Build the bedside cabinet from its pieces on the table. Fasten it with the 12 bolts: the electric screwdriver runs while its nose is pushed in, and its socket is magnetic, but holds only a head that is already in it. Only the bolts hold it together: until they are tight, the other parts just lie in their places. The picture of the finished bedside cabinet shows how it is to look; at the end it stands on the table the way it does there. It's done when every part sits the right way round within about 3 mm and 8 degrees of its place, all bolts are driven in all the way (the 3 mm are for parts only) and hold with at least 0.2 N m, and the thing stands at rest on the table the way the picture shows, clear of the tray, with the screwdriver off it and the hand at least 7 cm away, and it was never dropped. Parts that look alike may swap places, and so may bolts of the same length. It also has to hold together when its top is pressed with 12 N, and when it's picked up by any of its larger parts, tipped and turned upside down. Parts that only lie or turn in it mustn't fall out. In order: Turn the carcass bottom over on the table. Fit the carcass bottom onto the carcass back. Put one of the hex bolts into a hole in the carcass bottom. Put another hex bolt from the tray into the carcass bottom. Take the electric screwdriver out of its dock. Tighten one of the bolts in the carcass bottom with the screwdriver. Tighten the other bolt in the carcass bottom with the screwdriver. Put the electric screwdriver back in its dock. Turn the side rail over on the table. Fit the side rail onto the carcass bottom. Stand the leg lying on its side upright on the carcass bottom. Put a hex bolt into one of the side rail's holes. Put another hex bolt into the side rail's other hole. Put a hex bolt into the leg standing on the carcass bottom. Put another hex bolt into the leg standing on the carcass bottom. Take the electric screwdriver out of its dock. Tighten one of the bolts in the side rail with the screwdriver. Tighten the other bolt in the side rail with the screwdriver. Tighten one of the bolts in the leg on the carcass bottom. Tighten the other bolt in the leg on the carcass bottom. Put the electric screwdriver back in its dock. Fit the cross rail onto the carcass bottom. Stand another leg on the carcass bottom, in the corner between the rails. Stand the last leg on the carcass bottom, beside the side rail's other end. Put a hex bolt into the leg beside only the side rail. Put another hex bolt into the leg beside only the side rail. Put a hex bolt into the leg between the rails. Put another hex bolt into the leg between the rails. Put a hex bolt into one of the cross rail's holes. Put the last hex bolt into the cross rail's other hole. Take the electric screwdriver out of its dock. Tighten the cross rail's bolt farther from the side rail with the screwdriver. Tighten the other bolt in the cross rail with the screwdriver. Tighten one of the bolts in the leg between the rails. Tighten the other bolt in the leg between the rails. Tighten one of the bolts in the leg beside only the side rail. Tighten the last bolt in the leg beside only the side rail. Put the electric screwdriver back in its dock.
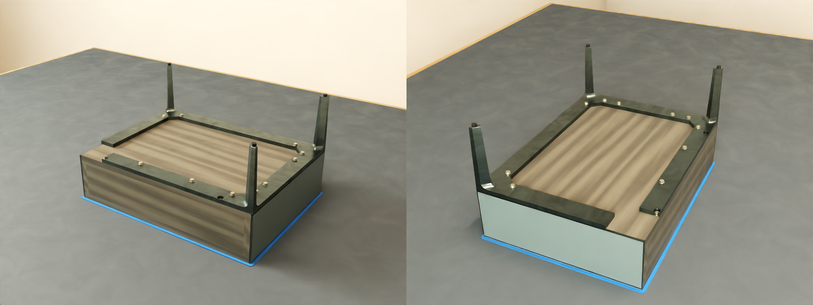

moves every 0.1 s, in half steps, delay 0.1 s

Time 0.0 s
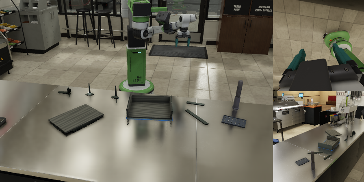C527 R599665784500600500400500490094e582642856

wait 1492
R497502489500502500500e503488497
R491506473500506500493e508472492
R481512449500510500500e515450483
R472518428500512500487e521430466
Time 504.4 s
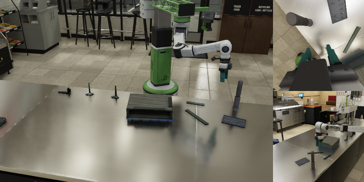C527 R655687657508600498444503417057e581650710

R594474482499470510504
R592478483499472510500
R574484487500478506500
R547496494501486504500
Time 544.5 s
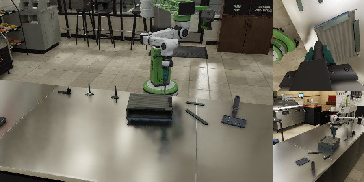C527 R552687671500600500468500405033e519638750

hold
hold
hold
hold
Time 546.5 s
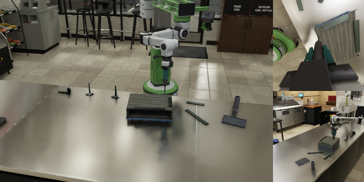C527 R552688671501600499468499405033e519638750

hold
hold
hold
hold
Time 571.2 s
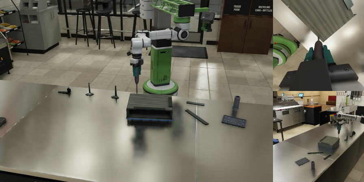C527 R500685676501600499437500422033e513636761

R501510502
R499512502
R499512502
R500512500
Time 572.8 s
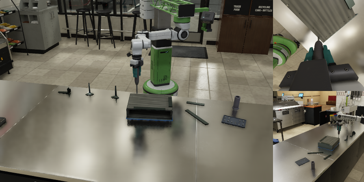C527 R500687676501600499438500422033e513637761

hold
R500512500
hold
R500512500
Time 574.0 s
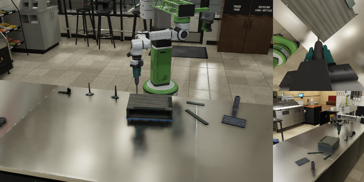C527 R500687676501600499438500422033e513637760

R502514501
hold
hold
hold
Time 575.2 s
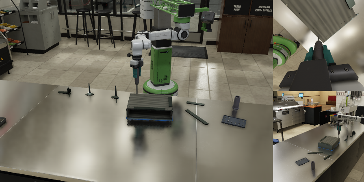C527 R500687676501600499438499422033e513638761

hold
hold
hold
hold
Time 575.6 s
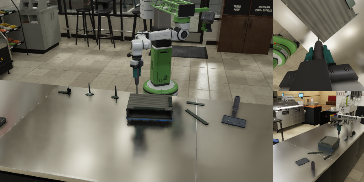C527 R500688676501600499438499422033e513638761

hold
R500512500
hold
R498512499
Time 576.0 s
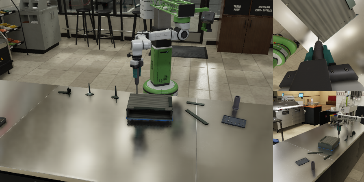C527 R500688676501600499438500421033e513638761

hold
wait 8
R499506502
R499496502
R499486502
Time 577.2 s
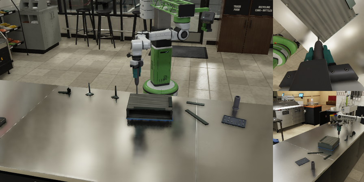C527 R500688676501600499438500422033e513638761

R499482502
R499478502
R499480502
R500490500
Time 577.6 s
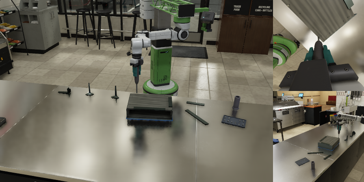C527 R500684676501600499437499422033e513636761

R500494500
hold
hold
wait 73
R508492500
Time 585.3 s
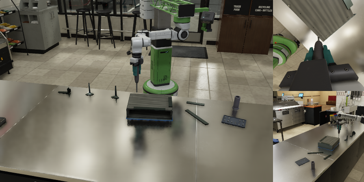C527 R500683676501600499437500422033e513636761

R519484499500498500500
R547482494500492500500
R580490488500486500500e505492491
R601496486502484501500
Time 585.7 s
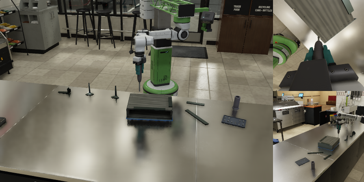C527 R508681675501600499441499419033e513635761

R607496487500482500500
R608492490500482500500e509496482
R607492494501482498500
R606492491501482498500e517492469
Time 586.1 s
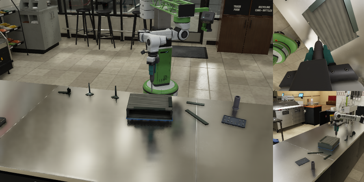C527 R531680673500600499452499412033e515635757

R605496487500482500500
R608492483500482500500
R607494485501482498500e531494454
R605492487500482500500
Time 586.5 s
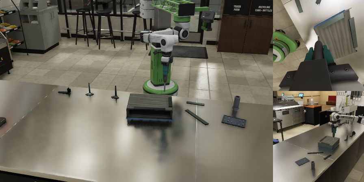C527 R554680670501600499464500407033e520634750

R605492487500482500500
R607492485500482500500e545492450
R607492485500482500500
R607494485500482500500
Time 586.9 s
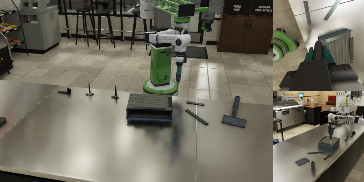C527 R577679667500600500477500403033e528632739

R604496484500482500500e555494449
R603494486500484500500
R603490488499484498500
R606492491501482498500e565494458
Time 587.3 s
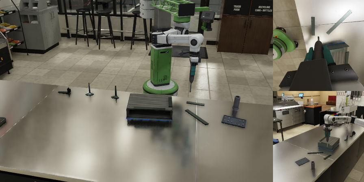C527 R600678664500600500490500400033e541631727

R608492490500482500500
R608494490498482499500
R606494489498482499500e580492464
R606494489500482500500
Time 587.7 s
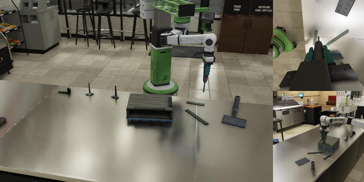C527 R624677661501600500504500400033e556631718

R607494487500482500500
R607494485498482499500e597496472
R608496483498482499500
R607494485500482500500e606494485
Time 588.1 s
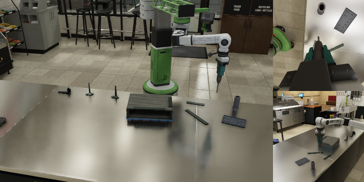C527 R647676658501600500518500402033e577630711

R605494489500482500500
R603492486498484499500
R600494483498484499500
R580496486498486499500e600494512
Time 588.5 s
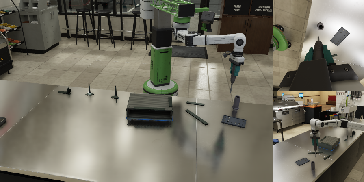C527 R671675655501600500530500405033e601629709

R556500492498490499500
R529504493
R511510497
R501510498500500500500
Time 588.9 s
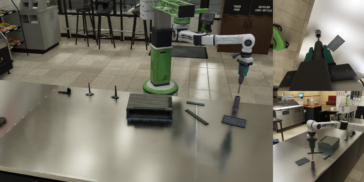C527 R681676654501600500536499407033e618629711

hold
hold
hold
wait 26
R499504502
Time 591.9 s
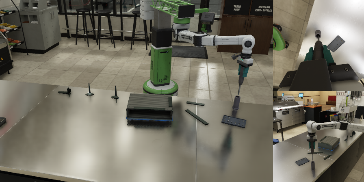C527 R681678653501600500536500407033e618630711

R499518502
R497534503
R499546504
R499552502
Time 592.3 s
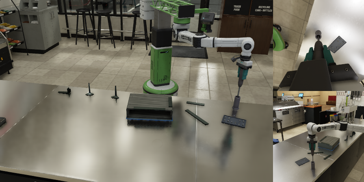C527 R681683654501600500536500407033e617633711

R502550501
R501548498
R501548498e500522500
R502544501
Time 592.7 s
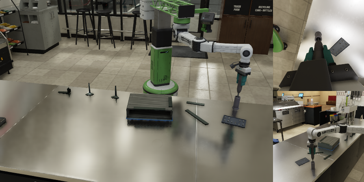C527 R681695654501600500536500407033e616640710

R502530501
R499518502
R499516502
R499514502
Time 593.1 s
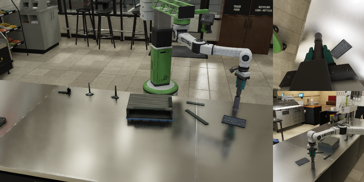C527 R681702654501600500536500407033e616643710

R501512502
R499506502
R499502502
hold
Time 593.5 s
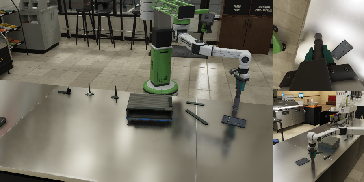C527 R681705654501600500536499407033e615645710

hold
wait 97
R501500502500500500523
hold
hold
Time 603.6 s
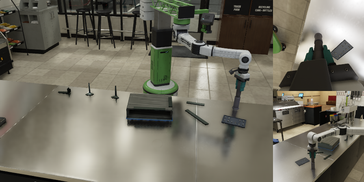C527 R681705654500600499536499407033e615645710

R500500500502500499500
hold
hold
hold
